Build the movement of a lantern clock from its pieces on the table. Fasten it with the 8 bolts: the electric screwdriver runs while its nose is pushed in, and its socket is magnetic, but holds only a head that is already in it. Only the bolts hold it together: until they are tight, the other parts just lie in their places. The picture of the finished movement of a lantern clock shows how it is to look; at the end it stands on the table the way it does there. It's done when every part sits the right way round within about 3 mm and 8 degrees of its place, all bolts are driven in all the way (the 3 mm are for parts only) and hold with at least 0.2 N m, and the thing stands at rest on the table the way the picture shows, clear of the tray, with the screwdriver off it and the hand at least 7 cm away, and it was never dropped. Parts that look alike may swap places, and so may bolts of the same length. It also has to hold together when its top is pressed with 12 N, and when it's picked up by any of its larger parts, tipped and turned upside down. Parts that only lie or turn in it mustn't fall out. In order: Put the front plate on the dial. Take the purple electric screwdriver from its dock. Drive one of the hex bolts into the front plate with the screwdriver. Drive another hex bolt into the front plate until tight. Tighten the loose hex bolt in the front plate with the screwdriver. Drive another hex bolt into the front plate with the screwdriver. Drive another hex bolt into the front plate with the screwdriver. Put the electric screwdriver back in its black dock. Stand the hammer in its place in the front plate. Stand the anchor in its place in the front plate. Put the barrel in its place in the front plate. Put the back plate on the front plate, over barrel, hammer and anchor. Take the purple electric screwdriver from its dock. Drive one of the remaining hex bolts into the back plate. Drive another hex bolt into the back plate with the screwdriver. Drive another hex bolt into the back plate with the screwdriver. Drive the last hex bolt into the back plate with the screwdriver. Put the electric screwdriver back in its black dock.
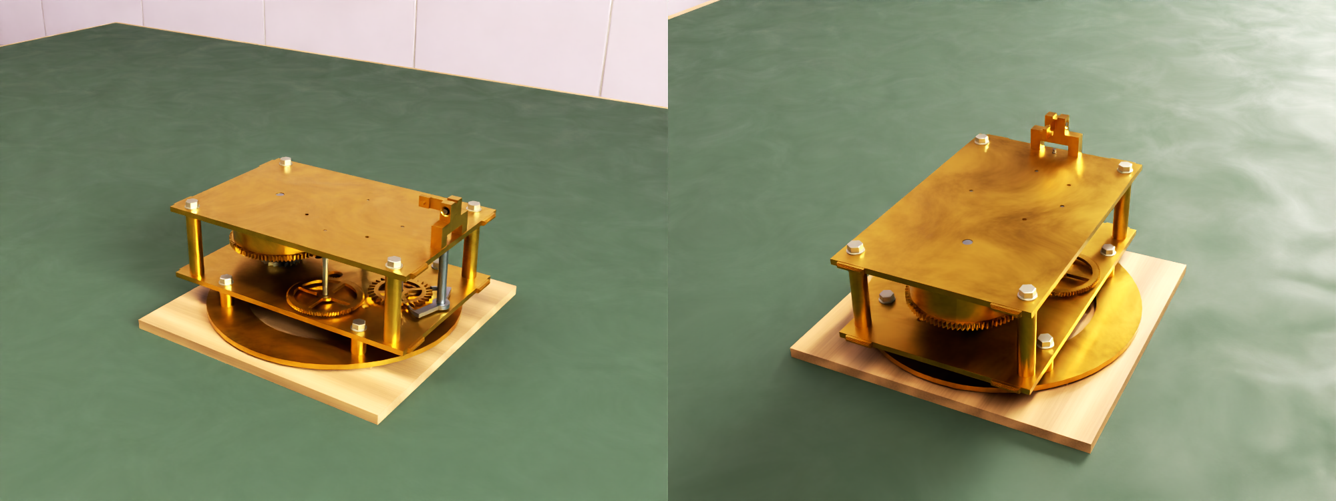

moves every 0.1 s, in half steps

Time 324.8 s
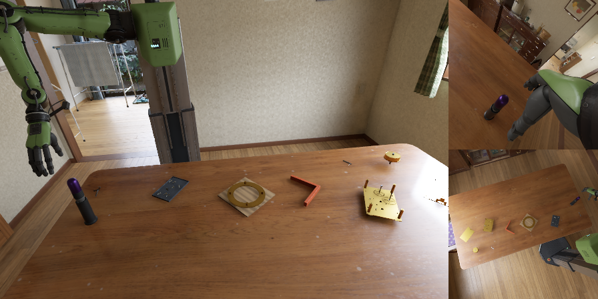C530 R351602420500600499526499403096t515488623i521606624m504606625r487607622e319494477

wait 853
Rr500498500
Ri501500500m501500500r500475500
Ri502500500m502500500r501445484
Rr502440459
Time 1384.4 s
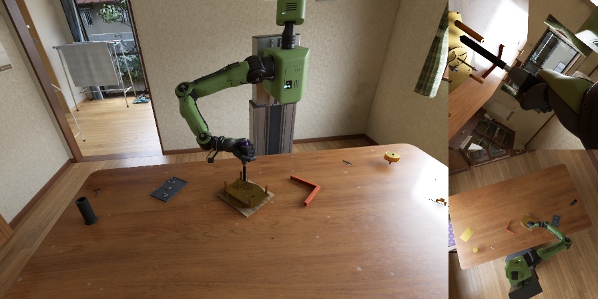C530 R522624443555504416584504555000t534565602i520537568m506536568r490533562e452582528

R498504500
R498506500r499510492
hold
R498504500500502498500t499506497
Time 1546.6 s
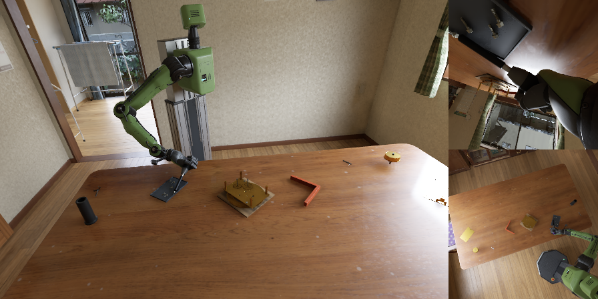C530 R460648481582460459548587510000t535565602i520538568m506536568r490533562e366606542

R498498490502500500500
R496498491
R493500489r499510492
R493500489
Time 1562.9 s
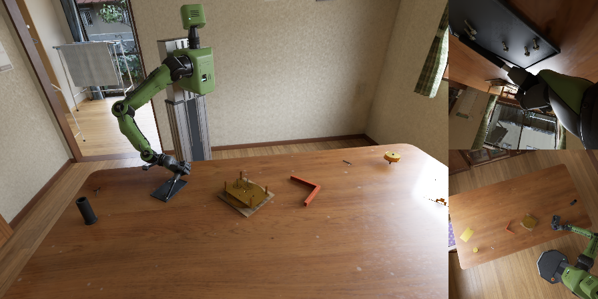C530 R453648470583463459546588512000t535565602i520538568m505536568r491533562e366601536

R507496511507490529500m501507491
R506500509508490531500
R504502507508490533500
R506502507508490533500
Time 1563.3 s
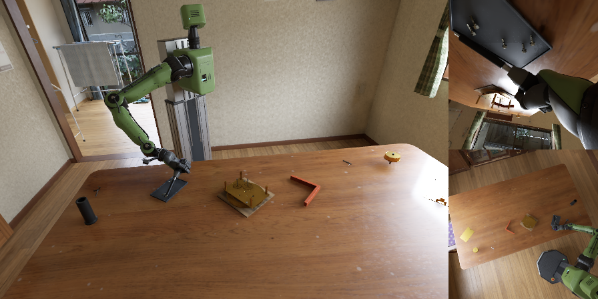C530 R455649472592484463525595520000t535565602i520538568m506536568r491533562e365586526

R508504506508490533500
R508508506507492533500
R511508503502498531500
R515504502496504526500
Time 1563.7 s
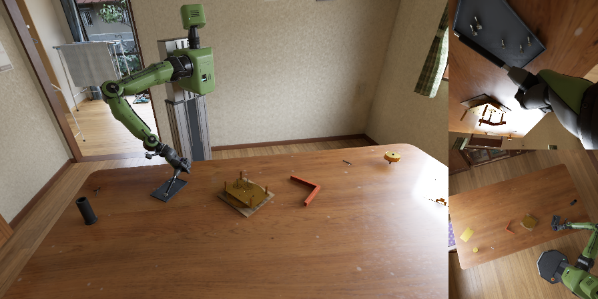C530 R457651473594506467502597525000t535565602i520538568m506536568r491533562e371571515

R515500502495506520500m500507491r499510492
R511498501497504511500
R504498501498502507500
hold
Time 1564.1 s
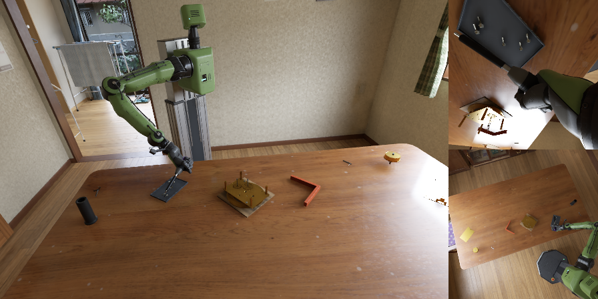C530 R459651473592514464494597522000t535565602i520538569m506536568r491533562e374567512

R500500500i501508487
hold
Rm499507491
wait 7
Rm500507490
Rr500511492
hold
Rm501507491
hold
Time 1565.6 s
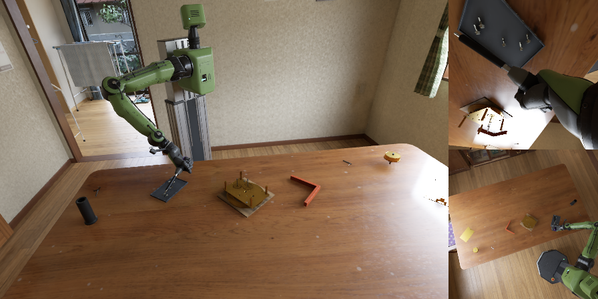C530 R459651473592514464494597522000t535565602i520538568m506536568r491533562e374567511

hold
hold
hold
Rt499503498r499510492
hold
Rm500507490
hold
hold
hold
Rm499507490r499510492
hold
hold
hold
hold
Rt498503498
hold
hold
Rm500507491
hold
hold
hold
Rr498510492
hold
Rm501507491
hold
hold
Rr500510492
hold
hold
hold
Rt499504498m500507490
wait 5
Rm499507490
hold
Ri502508487
hold
hold
hold
hold
Rm500507491
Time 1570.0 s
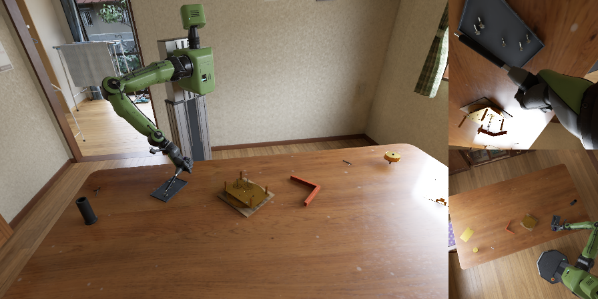C530 R459651473592514464494597522000t535565602i520538568m505536568r491533562e374567511

Ri501508487
hold
hold
hold
hold
Rm501507490
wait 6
Rm500507491
hold
Rr499510492
hold
Rm499507490
hold
hold
hold
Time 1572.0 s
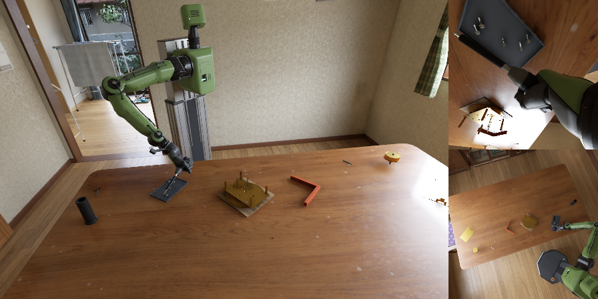C530 R459651473592514464494597522000t535565602i520538568m505536568r491533562e374567511

hold
hold
hold
hold
Rt499504497
Rm500507491
hold
hold
hold
hold
Rm501507490
hold
Rt499503498
hold
hold
hold
hold
Rm500507491
hold
hold
hold
Rm499507490
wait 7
Rm500507491
hold
hold
Rt498503499
hold
Rm501507490
hold
hold
hold
hold
hold
Rt499504497
Rm500507491
hold
hold
hold
R502492500i501508487m499507490
R500478500e500482500
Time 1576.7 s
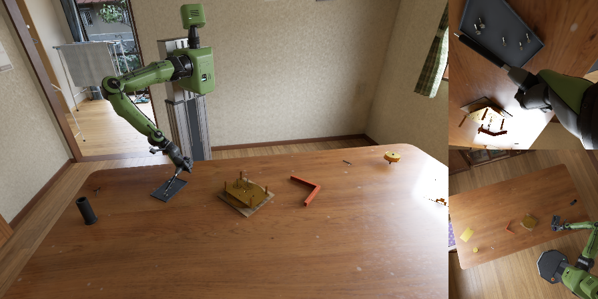C530 R459650473592514464494597522000t535565602i520538568m505536568r491533562e374567511

R500470502e498472500
R500474502
hold
hold
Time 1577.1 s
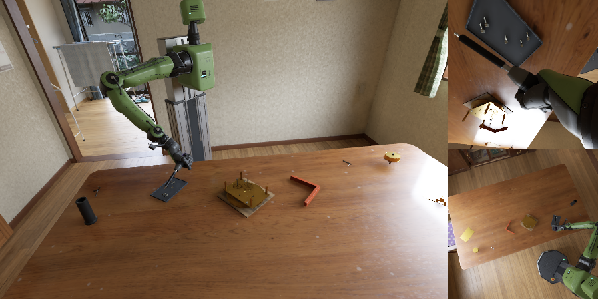C530 R459646473592514464494597522000t535565602i520538568m505536568r491533562e374562511

hold
hold
Rm500507491
hold
hold
hold
Rm501507490
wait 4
R504496499
R510490498500496502500
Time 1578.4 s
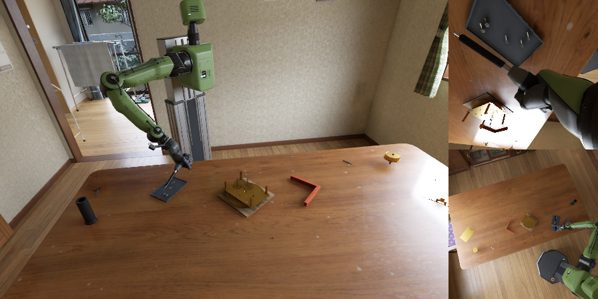C530 R459646473592514464494597522000t535565602i520538568m506536568r491533562e374562511

R521478495500492500500
R537462491500490500500m500507491
R547452490500488500500
R550448493499488502500
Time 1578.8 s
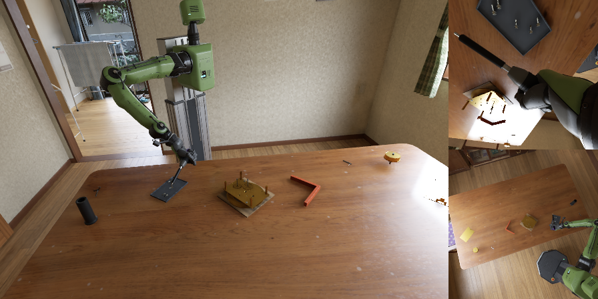C530 R467638471595514471493597522000t535565602i520538568m506536568r491533562e379556507

R542456495499490502500
R526470497m499507490
R514484498500496500500
hold
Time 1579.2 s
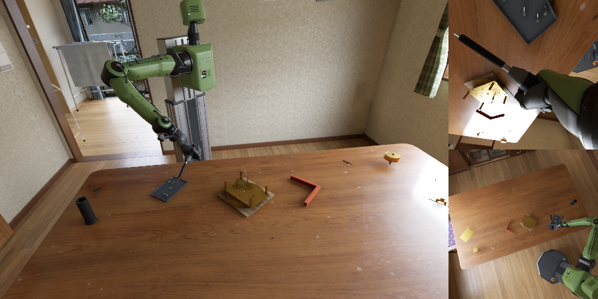C530 R472633471596514476491597521000t535565602i520538568m505536568r491533562e384550504

R502498500
R500498500
hold
hold
Rm500507491
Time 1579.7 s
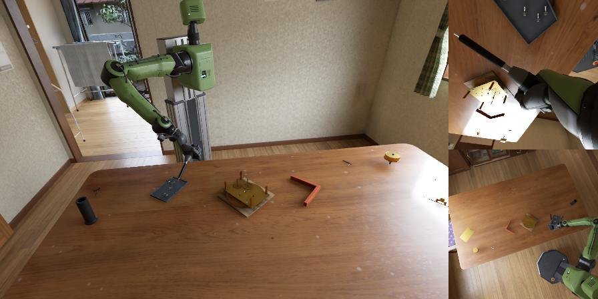C530 R472632471596514476492597521000t535565602i520538568m505536568r491533562e384550504

hold
hold
B503500499
R500500500 B512500498
R500502498m501507490 B525500495
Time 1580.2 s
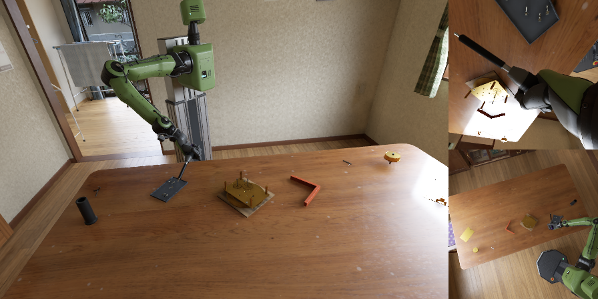C530 R473632469596513475492597521000t535565602i520538568m505536568r491533562e385550503

R500506494500502502500 B537500493
R500508492 B547500490
R499506494 B555499489
R495504497498502500500 B562499487
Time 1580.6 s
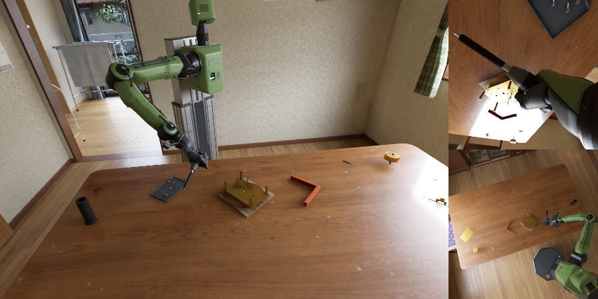C530 R482633452595513471493597521000t535565602i520538568m506536568r491533562e394550491

R497504497 B566499487
B568499487
R501500498500500502500i502508487 B567499487
Rm500507491 B563499488
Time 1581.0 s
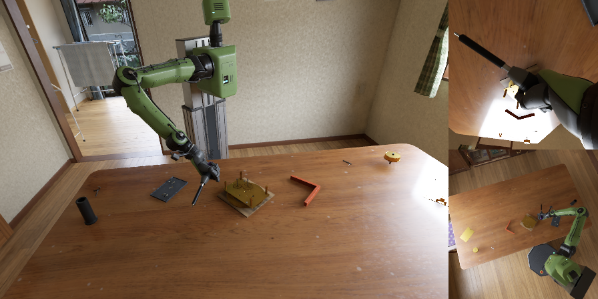C530 R494634430593513467494597522000t535565602i520538568m506536568r491533562e408551473

R500498502t498503498 B556499489
R501496504 B549500491
R503496505 B539500493
R505494505500498502500i501508487m499507490 B528500495
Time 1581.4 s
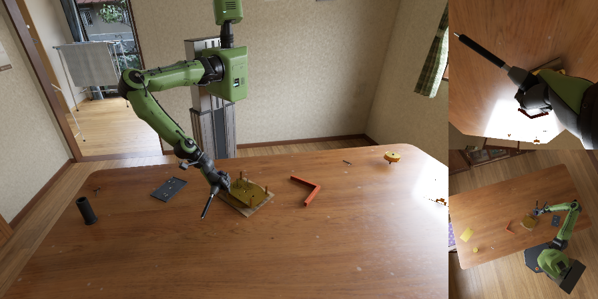C530 R503634415593514465494597522000t535565602i520538568m506536568r491533562e418551459

R503494505 B515500496
R501494506
R504494507498498500500
R503494505t499503498
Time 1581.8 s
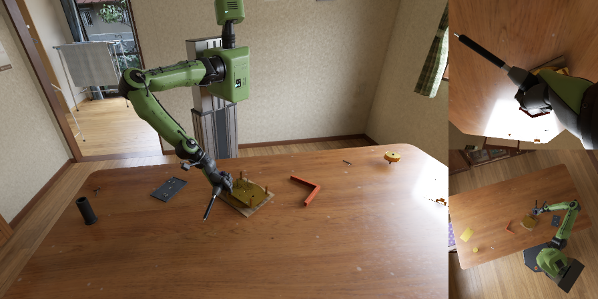C530 R505633414593513466494597521000t535565602i520538568m505536568r491533562e421550456

R504496501
hold
R502500500500500502500
Rm500507491
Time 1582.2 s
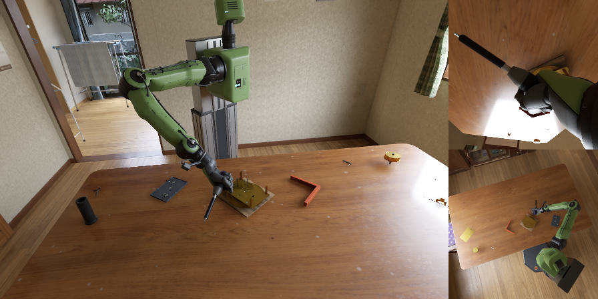C530 R505632414593514466494597522000t535565602i520538568m505536568r491533562e421550456

hold
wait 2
R500498502
Rm501507490
hold
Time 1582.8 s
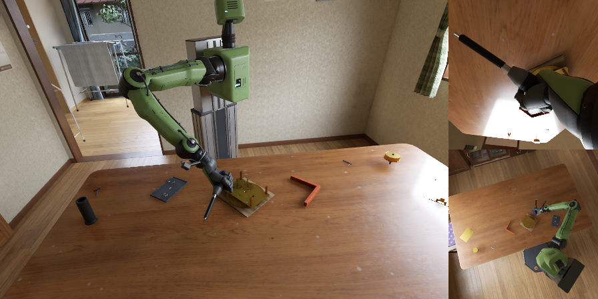C530 R505632414593514466494597522000t535565602i520538568m505536568r491533562e421549456

hold
hold
hold
Rt499503499
hold
Rm500507491
hold
hold
hold
Rt499504497m499507490
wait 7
Rm500507491
hold
hold
hold
hold
Rm501507490
hold
hold
hold
Ri501508487
hold
Rt499504498
Rm500507491
hold
R500498500504500499500
